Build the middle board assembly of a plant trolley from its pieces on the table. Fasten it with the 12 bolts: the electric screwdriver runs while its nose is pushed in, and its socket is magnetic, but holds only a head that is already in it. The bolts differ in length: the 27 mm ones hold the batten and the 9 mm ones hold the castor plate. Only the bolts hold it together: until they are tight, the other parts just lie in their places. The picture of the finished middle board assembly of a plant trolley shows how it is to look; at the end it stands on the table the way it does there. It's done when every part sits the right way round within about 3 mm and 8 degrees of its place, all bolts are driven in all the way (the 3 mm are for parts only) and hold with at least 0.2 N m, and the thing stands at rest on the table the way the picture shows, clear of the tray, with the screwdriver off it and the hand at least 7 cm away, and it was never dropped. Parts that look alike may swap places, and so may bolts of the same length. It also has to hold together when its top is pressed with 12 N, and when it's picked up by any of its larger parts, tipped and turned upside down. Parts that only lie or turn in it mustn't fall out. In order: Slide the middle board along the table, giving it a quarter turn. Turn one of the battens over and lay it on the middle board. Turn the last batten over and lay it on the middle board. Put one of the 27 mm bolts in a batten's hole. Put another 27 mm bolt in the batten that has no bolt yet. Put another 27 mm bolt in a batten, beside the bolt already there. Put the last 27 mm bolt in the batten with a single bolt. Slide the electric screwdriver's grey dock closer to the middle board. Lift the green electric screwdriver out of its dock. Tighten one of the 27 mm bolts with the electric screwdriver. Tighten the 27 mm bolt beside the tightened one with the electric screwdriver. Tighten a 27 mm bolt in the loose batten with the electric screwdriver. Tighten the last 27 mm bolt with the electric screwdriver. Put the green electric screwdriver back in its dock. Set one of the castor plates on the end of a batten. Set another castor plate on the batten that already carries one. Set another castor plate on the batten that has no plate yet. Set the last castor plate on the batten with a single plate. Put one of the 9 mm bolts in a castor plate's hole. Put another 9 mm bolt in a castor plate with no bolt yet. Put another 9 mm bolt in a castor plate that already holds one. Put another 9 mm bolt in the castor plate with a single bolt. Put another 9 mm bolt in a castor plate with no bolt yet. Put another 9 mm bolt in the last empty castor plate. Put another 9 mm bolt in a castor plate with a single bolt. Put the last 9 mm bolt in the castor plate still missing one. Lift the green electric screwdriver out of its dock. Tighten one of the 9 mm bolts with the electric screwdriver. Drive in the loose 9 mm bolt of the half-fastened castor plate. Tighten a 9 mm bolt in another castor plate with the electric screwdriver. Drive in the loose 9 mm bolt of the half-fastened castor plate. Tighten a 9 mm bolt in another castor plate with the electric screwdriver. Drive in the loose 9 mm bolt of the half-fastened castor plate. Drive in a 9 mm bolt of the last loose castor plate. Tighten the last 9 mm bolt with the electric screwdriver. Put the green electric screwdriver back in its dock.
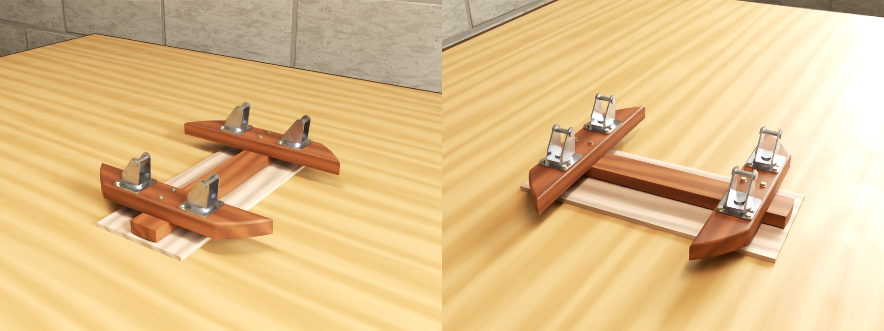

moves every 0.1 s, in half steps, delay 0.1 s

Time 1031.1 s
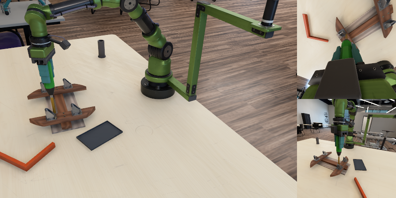C532 R413618466500600499504501600034e481554502

R501506498
hold
R500506500
R502508501
